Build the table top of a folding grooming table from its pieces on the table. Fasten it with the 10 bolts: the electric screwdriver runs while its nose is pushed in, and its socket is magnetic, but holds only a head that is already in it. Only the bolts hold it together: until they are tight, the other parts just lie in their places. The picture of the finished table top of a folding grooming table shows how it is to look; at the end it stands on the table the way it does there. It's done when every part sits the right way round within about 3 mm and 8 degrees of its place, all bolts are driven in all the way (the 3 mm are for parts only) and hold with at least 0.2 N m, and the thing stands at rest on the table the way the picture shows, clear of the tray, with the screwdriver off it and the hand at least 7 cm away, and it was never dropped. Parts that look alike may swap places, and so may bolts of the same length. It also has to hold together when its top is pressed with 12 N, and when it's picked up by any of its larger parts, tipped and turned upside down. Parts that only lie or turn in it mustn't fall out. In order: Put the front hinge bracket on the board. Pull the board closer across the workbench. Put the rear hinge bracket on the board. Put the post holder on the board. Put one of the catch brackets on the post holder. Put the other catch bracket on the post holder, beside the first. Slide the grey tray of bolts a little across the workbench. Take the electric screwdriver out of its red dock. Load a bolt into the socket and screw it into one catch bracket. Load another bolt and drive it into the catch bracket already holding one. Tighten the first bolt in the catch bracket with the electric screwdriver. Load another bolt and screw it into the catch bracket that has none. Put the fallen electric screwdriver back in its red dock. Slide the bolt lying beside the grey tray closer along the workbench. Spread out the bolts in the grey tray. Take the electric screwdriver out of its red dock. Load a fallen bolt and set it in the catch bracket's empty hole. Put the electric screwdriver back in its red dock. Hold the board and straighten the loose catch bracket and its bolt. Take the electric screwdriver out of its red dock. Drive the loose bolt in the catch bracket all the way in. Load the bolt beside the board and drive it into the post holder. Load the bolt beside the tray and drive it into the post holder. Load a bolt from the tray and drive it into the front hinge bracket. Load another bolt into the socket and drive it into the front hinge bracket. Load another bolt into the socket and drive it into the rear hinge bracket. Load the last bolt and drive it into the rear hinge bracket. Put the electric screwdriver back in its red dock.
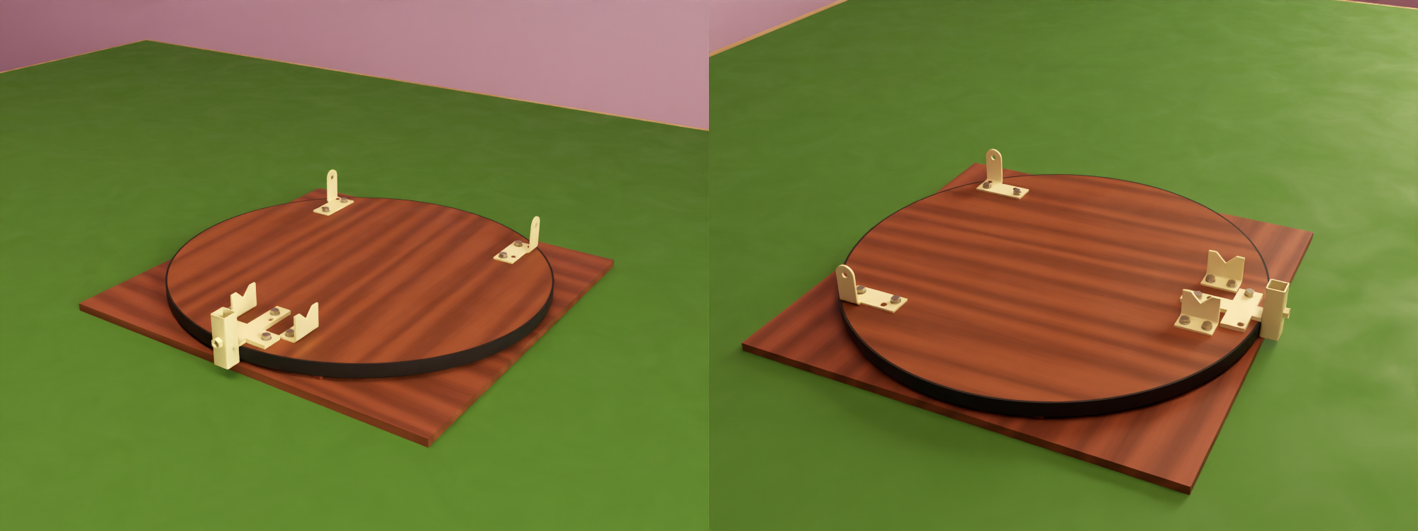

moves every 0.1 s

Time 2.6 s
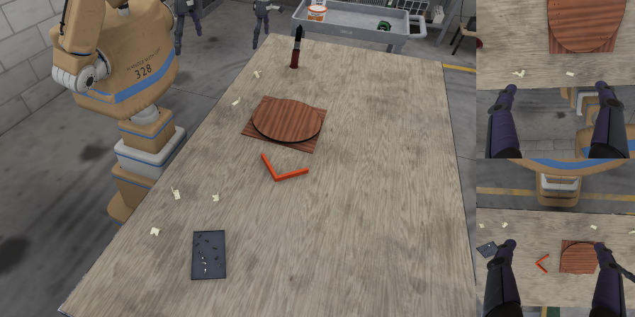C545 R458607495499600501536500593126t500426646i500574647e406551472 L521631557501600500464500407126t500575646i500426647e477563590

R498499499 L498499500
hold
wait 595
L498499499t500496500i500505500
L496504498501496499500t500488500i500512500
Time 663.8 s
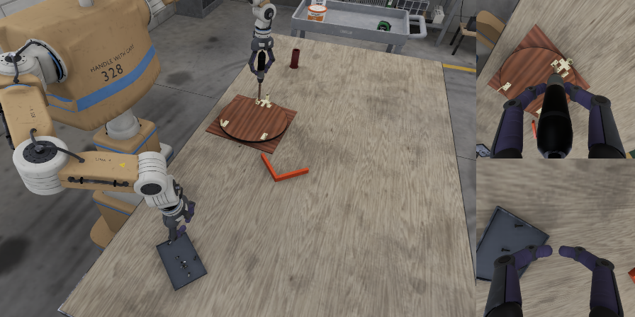C545 R460694374507598521536478591008t500487630i500512631e402608357 L521659541501600499592500539023t500519646i500480646e480570574

R491507458485469512500 L501499505501499499500
R492507461487472511500
R494505470490479509500
R496502480493486507500 L498497500500500500500
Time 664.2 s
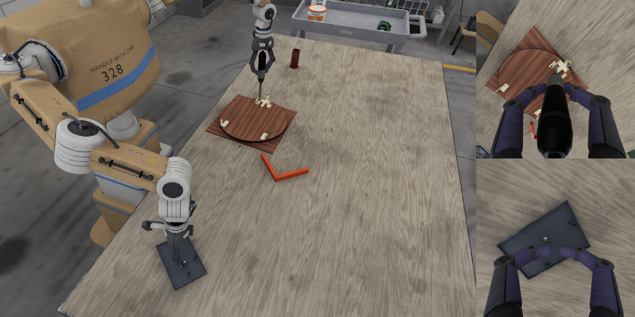C545 R457697359487599504503497600008t500487630i500512631e416604368 L522659541501600499592499540023t500519646i500480646e480572575

R497500490496492504500
hold
hold
hold
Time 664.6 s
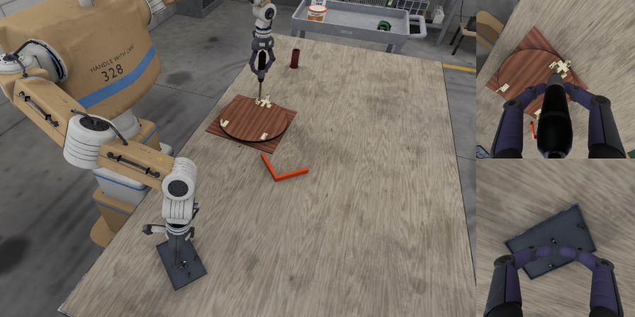C545 R457697357485599501498499600008t500487630i500512631e420605372 L522659542501600499592499540023t500519646i500480646e480572575

hold
hold
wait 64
L497503500
L496510500
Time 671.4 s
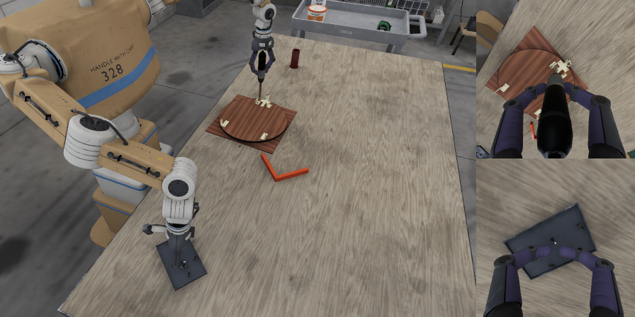C545 R457697357485599500498499600008t500487630i500512631e420605372 L522660541501600499592499540023t500519646i500480646e480572575

L497510501
L498504500
L498500500
L498500500
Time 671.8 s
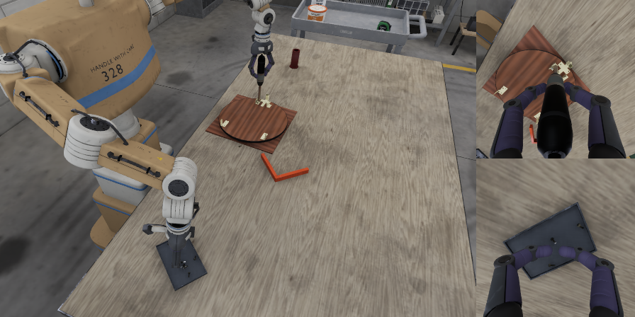C545 R457697357485599500498499600008t500487630i500512631e420605372 L521663542501600499592499540023t500519646i500480646e481574575

hold
hold
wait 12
L499498501
L499499501
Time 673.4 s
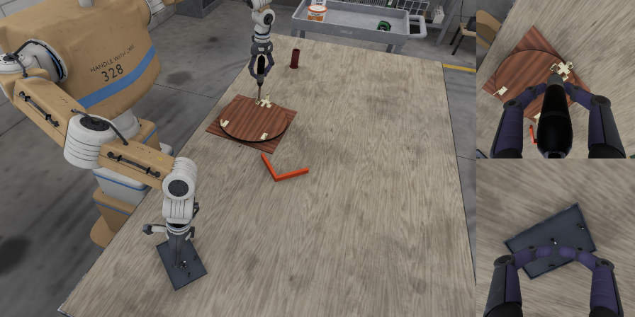C545 R457697357485599500498499600008t500487630i500512631e420605372 L521664542501600499592499540023t500519646i500480646e481574575

L498500500
L498500500
L499500500
L499501500
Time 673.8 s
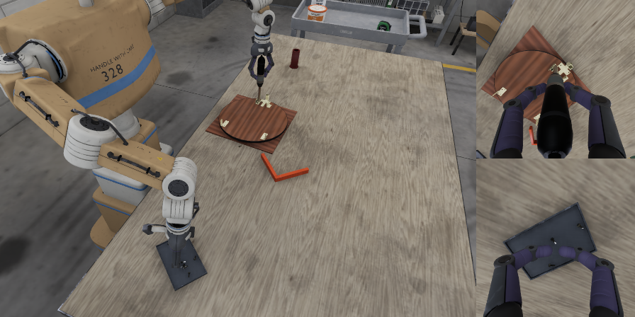C545 R457697357485599500498499600008t500487630i500512631e420605372 L521665542501600499592499540023t500519646i500480646e481575576

L499501500
L499502500
L499502500
L499502500
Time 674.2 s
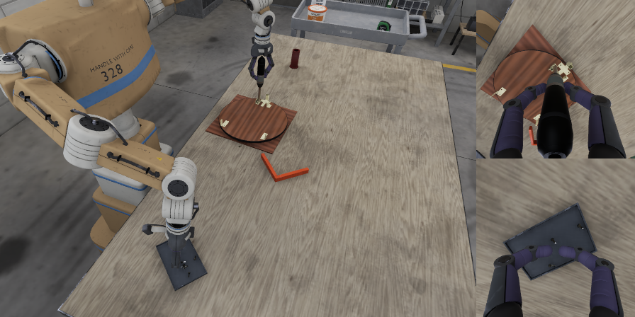C545 R457697357485599501498499600008t500487630i500512631e420605372 L521665542501600499592499540023t500519645i500480646e481575575

R498498501 L499502501e503508499
hold
L498501502
hold
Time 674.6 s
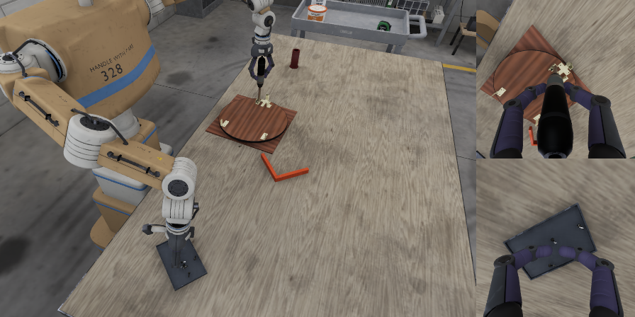C545 R457697357485599501498499600008t500487630i500512631e420605372 L521665542501600499592499540023t500519645i500479646e481577576

L498501500
hold
hold
hold
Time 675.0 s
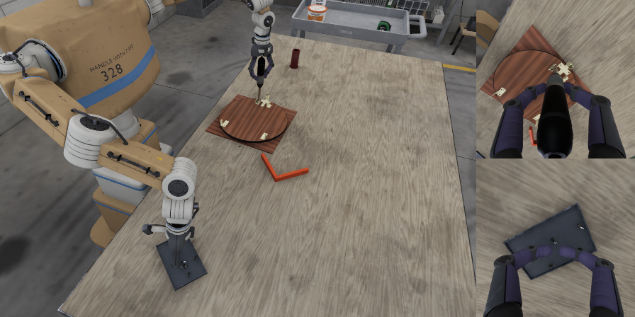C545 R457697357485599501498499600008t500487630i500512631e420605372 L521665542501600499592499540023t500519645i500480646e481577576

hold
hold
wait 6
L499501501
L499502501
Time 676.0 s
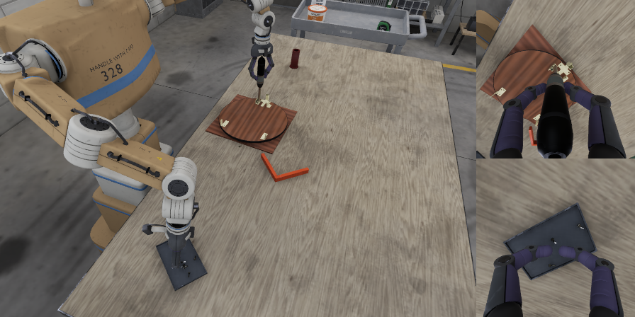C545 R457697357485599501498499600008t500487630i500512631e420605372 L521665542501600499592499540023t500519645i500480646e481577576

L498503501
L498504501
L499505501
L499505501
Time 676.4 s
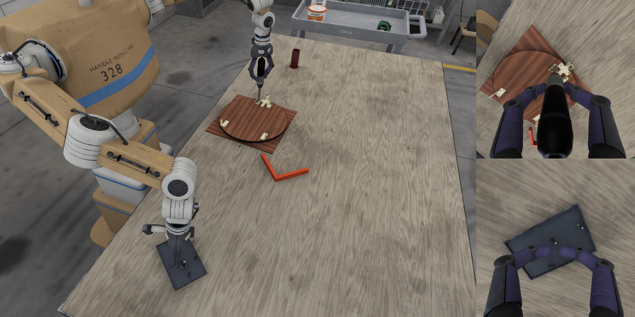C545 R457697357485599501498499600008t500487630i500512631e420605372 L521666542501600499592499540023t500519645i500479646e481577576

L498506501
L498507501
L498507502t500477490
L498508502t500476489
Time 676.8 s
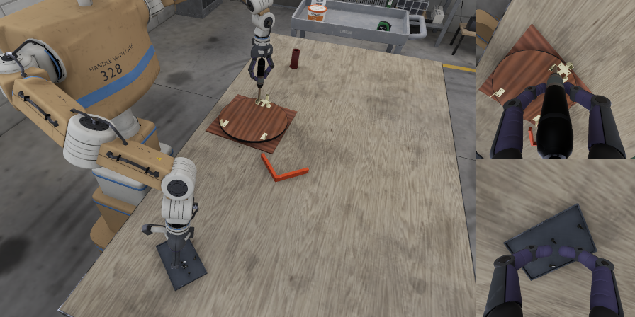C545 R457697357485599501498499600008t500487630i500512631e420605372 L521667542502600499592499540023t500519645i500480646e482577575

hold
hold
hold
hold
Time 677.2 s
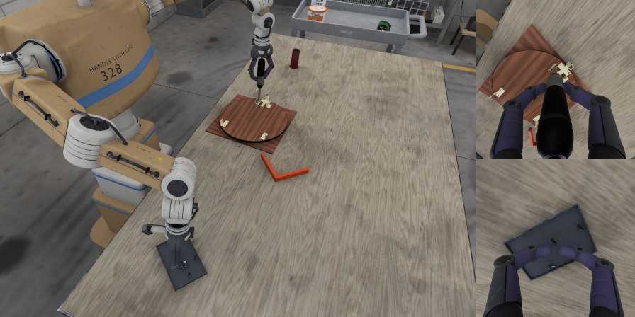C545 R457697357485599501498499600008t500487630i500512631e420605373 L521667542502600499592499540023t500519645i500480646e482578575

hold
hold
hold
hold
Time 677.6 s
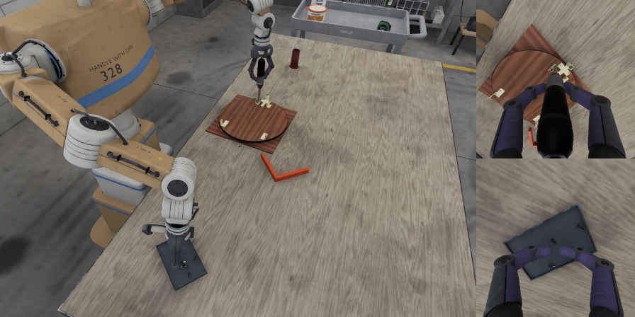C545 R457697357485599501498499600008t500487630i500512631e420605372 L521667542502600499592499540023t500519645i500480646e482578575

hold
hold
hold
hold
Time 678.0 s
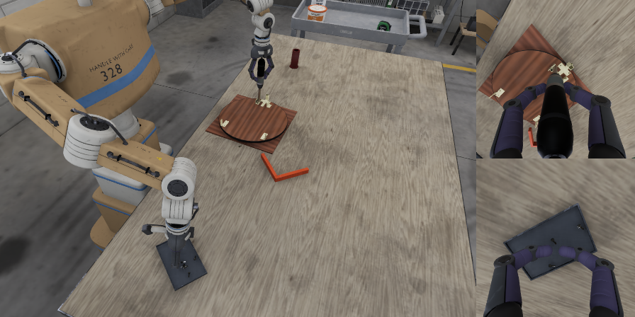C545 R457697357485599501498499600008t500487630i500512631e420605372 L521667542502600499592499540023t500519645i500480646e482578576

hold
hold
hold
hold
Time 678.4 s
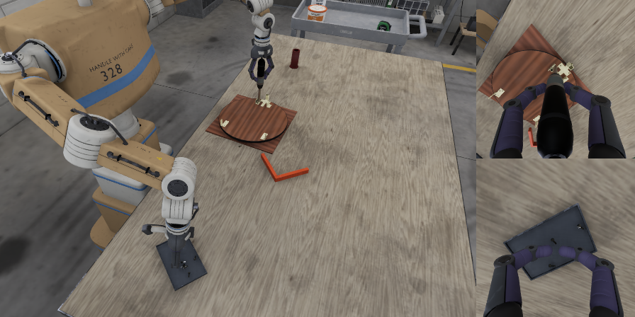C545 R457697357485599501498499600008t500487630i500512631e420605372 L521667542502600499592499540023t500519645i500480646e482578576

hold
hold
Li500535483
hold
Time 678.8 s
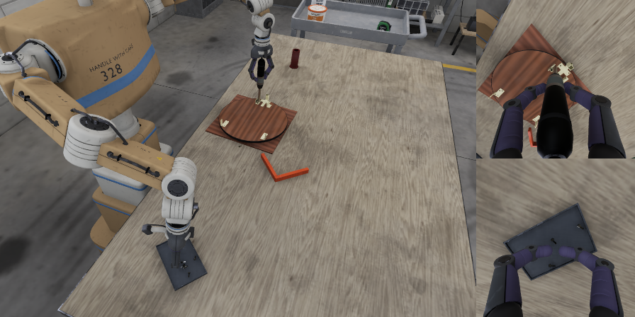C545 R457697357485599501498499600008t500487630i500512631e420605372 L521667542502600499592499540023t500519645i500479646e482578576

hold
hold
hold
hold
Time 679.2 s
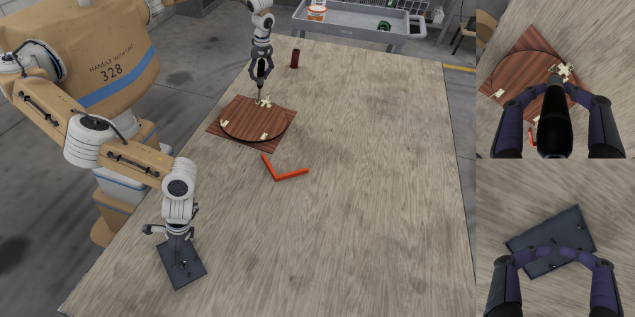C545 R457697357485599501498499600008t500487630i500512631e420605372 L521667542502600499592499540023t500519645i500479646e482578576

hold
hold
hold
hold
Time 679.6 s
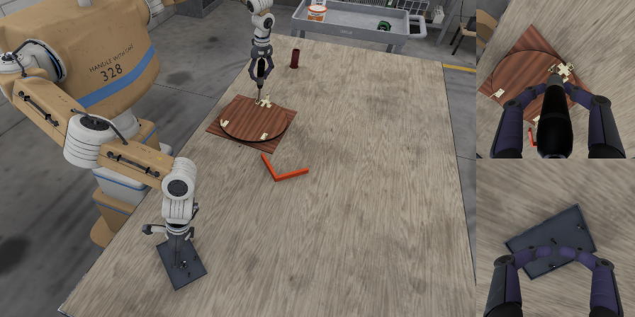C545 R457697357485599501498499600008t500487630i500512631e420605372 L521667542502600499592499540023t500519645i500479646e482578576

hold
hold
hold
hold
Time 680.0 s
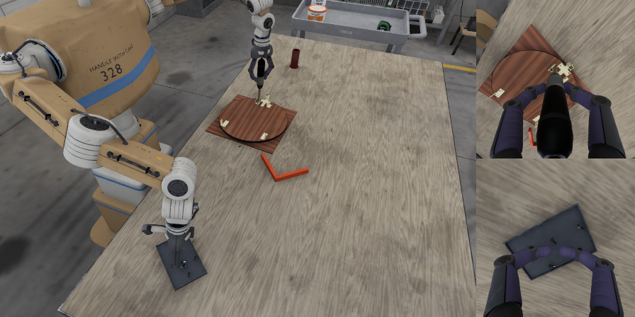C545 R457697357485599501498499600008t500487630i500512631e420605372 L521667542502600499592499540023t500519645i500479646e482578576

hold
hold
hold
hold
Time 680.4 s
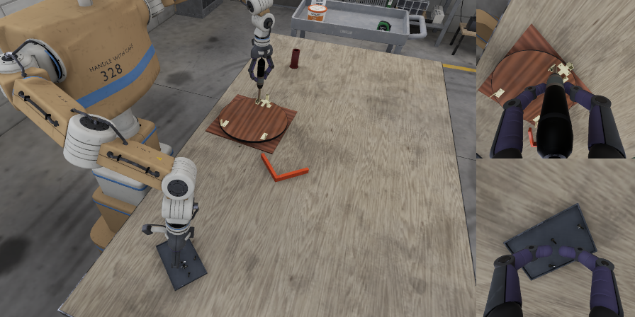C545 R457697357485599501498499600008t500487630i500512631e420605372 L521667542502600499592499540023t500519645i500479646e482578576

hold
hold
hold
hold
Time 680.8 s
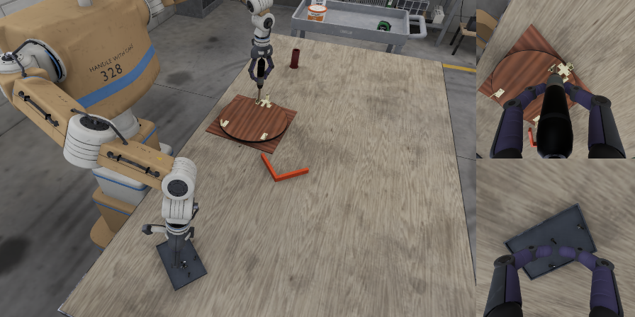C545 R457697357485599501498499600008t500487630i500512631e420605372 L521667542502600499592499540023t500519645i500479646e482578576

hold
hold
hold
hold
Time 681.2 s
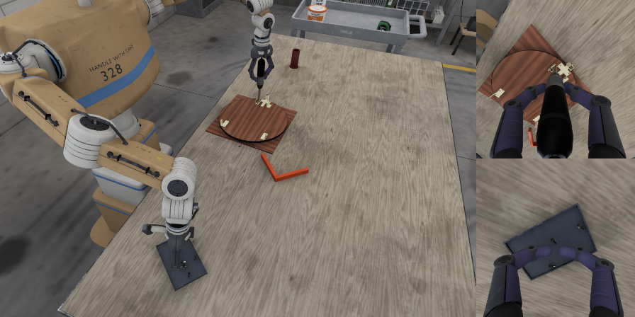C545 R457697357485599501498499600008t500487630i500512631e420605372 L521667542502600499592499540023t500519645i500479646e482578576

hold
hold
L498504502
L498501502
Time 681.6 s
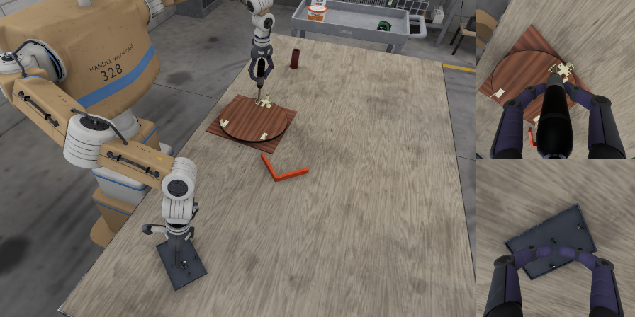C545 R457697357485599501498499600008t500487630i500512631e420605372 L521667542502600499592499540023t500519645i500479646e482578576

L498498501
L498493500
L497488499
L498483496t500476489i500535482
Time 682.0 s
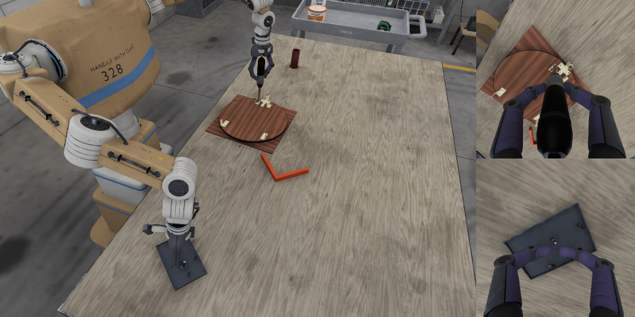C545 R457697357485599500498499600008t500487630i500512631e420605372 L521665542501600499592499540023t500519645i500479646e481577576

L498480494
L497483490
L497488490
hold
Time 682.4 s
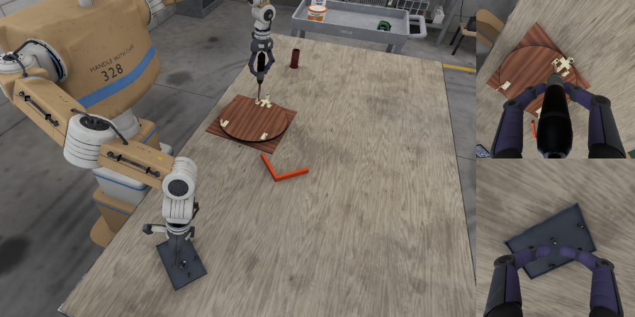C545 R457697357485599500498499600008t500487630i500512631e420605372 L521659539501600499592499540023t500519645i500479646e481573574

L498497499
hold
hold
hold
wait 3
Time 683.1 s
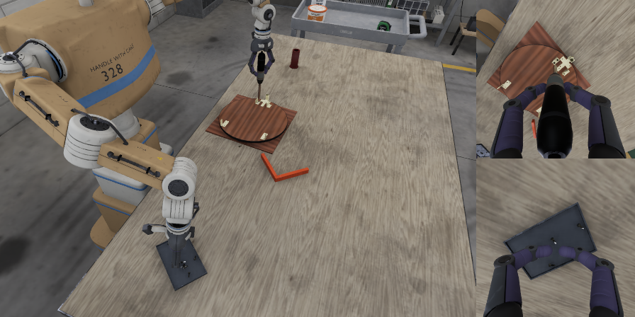C545 R457697357485599500498499600008t500487630i500512631e420605372 L521658538501600499592499540023t500519645i500479646e481573574

hold
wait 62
L498499500
L498501501
L497502501
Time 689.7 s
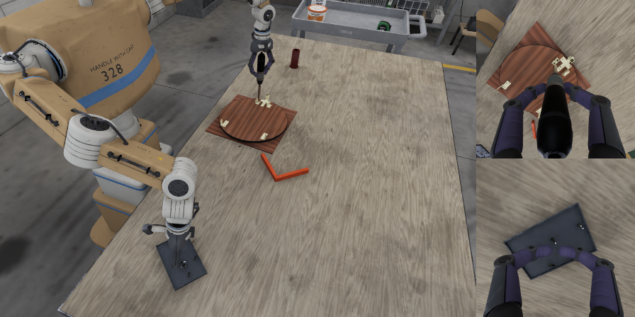C545 R457697357485599500498499600008t500487630i500512631e420605372 L521659538501600499592499540023t500519645i500479646e481574574

L497503501
L497503501
L497503501
L497503500
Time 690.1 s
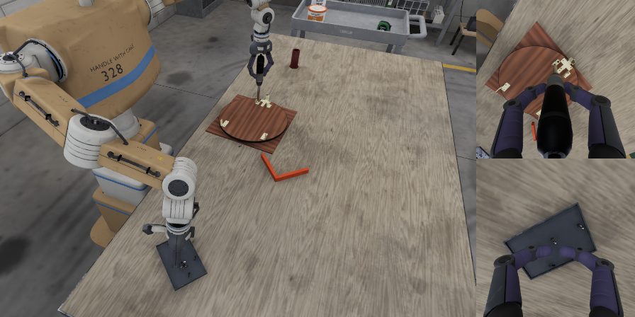C545 R457697357485599500498499600008t500487630i500512631e420605372 L520662538501600499592499540023t500519645i500479646e481575575

L498503500
L498503500
L498503500
L498502500
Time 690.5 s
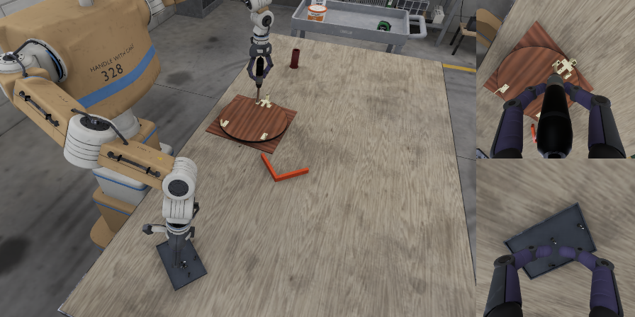C545 R457697357485599500498499600008t500487630i500512631e420605372 L520664538501600499592499540023t500519645i500479646e482576575

L498502500
L498502500
L499501500
L499503500
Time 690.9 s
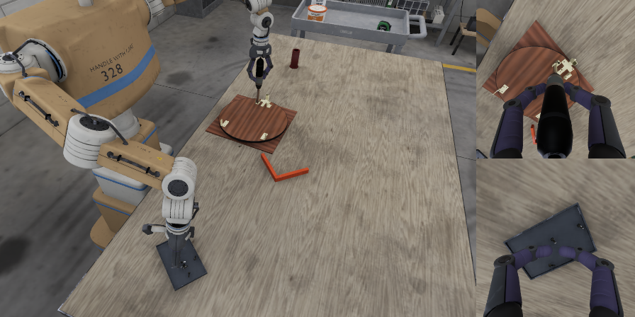C545 R457697357485599500498499600008t500487630i500512631e420605372 L520665538501600499592499540023t500519645i500479646e482577575

L499504500
hold
L498502501
L497501502
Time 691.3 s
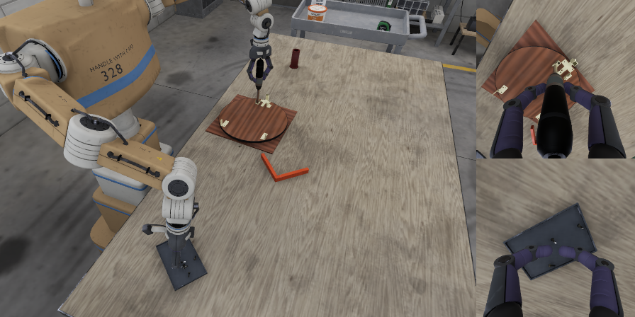C545 R457697357485599501498499600008t500487630i500512631e420605372 L520666538501600499592499540023t500519645i500479646e482577574

hold
L498500501
L498500500
L498501500
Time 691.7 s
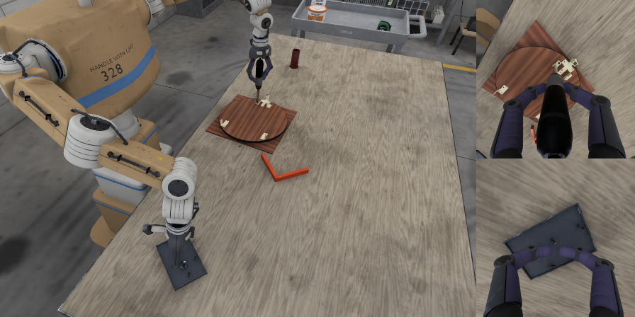C545 R457697357485599501498499600008t500487630i500512631e420605372 L520666538502600499592499540023t500519645i500479646e482577575

L499502500
L499503501
L498504501
L498504501
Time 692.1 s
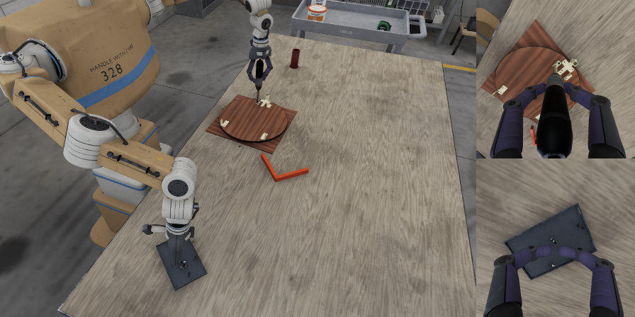C545 R457697357485599501498499600008t500487630i500512631e420605372 L520666538502600499592499540023t500519645i500479646e482578575

L498505502
L498505502
L498506502
hold
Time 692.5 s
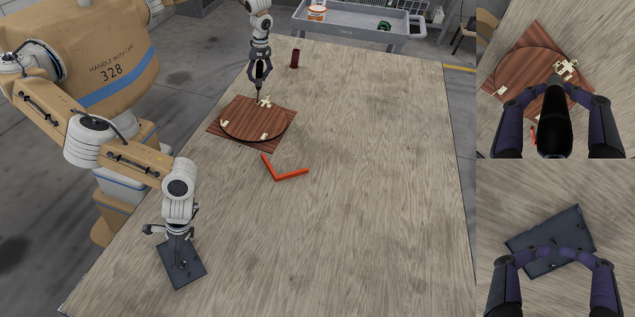C545 R457697357485599501498499600008t500487630i500512631e420605372 L520667538502600499592499540023t500519645i500479646e482578575

hold
hold
hold
hold
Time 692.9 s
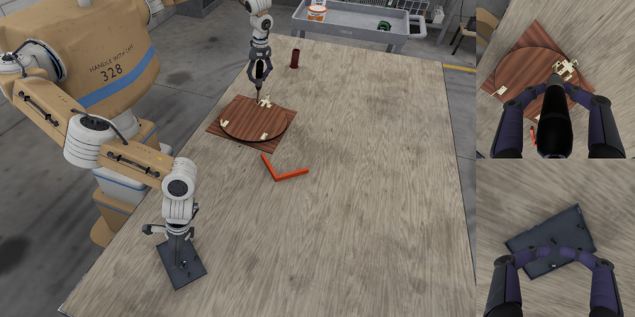C545 R457697357485599501498499600008t500487630i500512631e420605372 L520667538502600499592499540023t500519645i500479646e482578575

hold
hold
hold
hold
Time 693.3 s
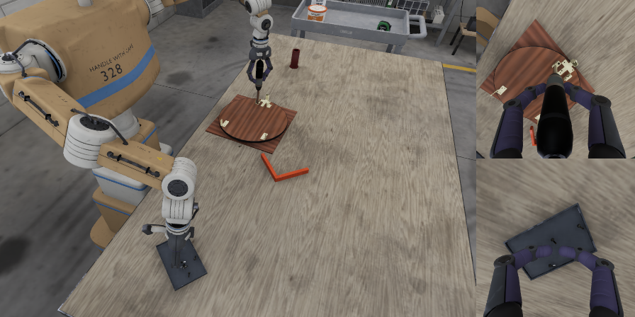C545 R457697357485599501498499600008t500487630i500512631e420605372 L520667538502600499591499541023t500519645i500479646e482578575

hold
hold
hold
hold
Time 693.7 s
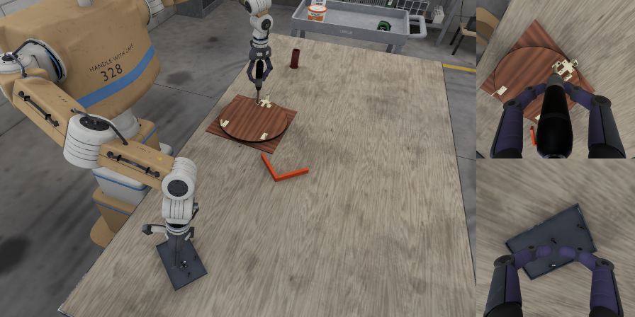C545 R457697357485599501498499600008t500487630i500512631e420605372 L520667538502600499592499540023t500519645i500479646e482578575

hold
hold
hold
hold
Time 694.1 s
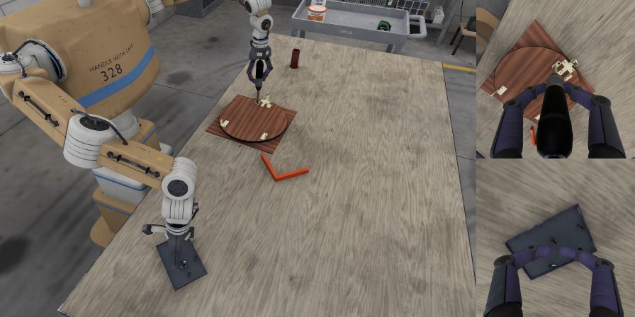C545 R457697357485599501498499600008t500487630i500512631e420605372 L520667538502600499592499540023t500519645i500479646e482578575

hold
hold
hold
hold
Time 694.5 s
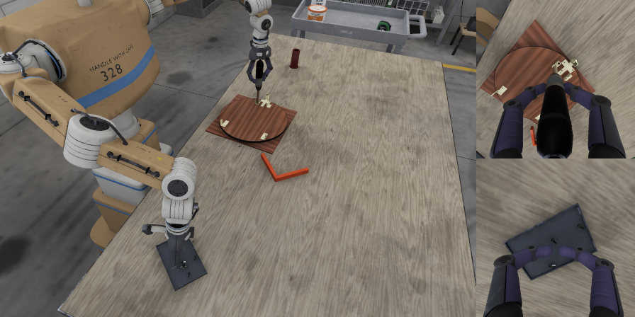C545 R457697357485599501498499600008t500487630i500512631e420605372 L520667538502600499592499540023t500519645i500479646e482578575

hold
hold
hold
hold
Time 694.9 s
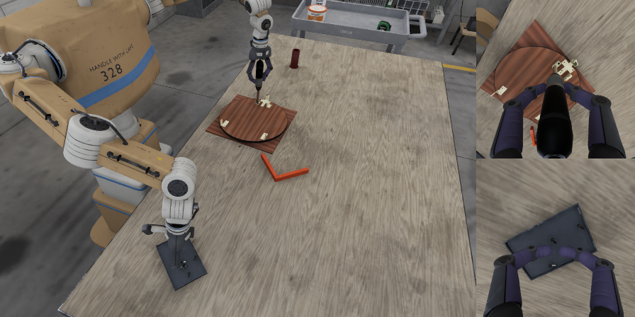C545 R457697357485599501498499600008t500487630i500512631e420605372 L520667538502600499592499540023t500519645i500479646e482578575

hold
hold
hold
hold
